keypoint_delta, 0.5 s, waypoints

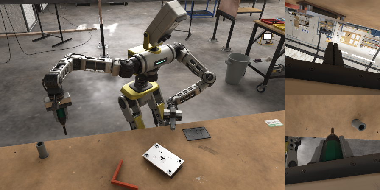R -376 679 784, -1 100 0, -88 -1 -47, 35. L 193 835 895, -8 11 -99, 100 0 -8, 2. Base. Camera 925, 1 57 82, 100 -2 0

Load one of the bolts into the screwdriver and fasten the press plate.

R688496537486500505517500496 L500499500496501500505501500 B500500500
